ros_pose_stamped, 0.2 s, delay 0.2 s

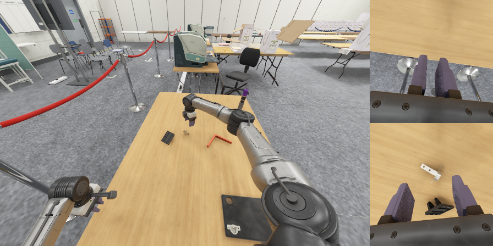R 502 -670 875, 0 0 -100, -82 58 0, 60. L 596 -29 857, 0 1 -100, -40 92 1, 16. Base. Head -60 41. Camera 201 -73 1447, 37 -65 -66, -87 -49 0
right_pose: {position: {x: 0.5020, y: -0.6699, z: 0.8751}, orientation: {x: 0.460, y: -0.888, z: 0.002, w: 0.000}}
right_gripper: {position: 0.0604}
left_pose: {position: {x: 0.5956, y: -0.0292, z: 0.8574}, orientation: {x: 0.206, y: -0.979, z: -0.003, w: 0.001}}
left_gripper: {position: 0.0164}
base: {forward: 0.0000, left: 0.0000, turn_left: 0.000}
head: {pan: -1.055, tilt: 0.721}

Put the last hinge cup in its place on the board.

right_pose: {position: {x: 0.5031, y: -0.6635, z: 0.8653}, orientation: {x: 0.528, y: -0.849, z: -0.023, w: -0.008}}
right_gripper: {position: 0.0444}
base: {forward: -0.0002, left: -0.0001, turn_left: 0.000}
head: {pan: -1.054, tilt: 0.721}
